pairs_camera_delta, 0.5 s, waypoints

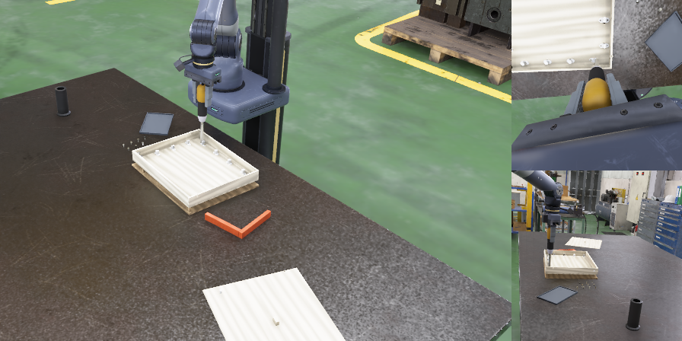R -168 -219 1970, -6 84 54, -81 -36 47, 36. Base. Camera 1062, 5 -84 -54

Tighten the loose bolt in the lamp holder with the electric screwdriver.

position x=+0 y=-2 z=-1 rotation rx=+0.3 ry=-2.7 rz=-1.7 grip=-36 | base forward=+0 left=+0 turn_left=+0.0
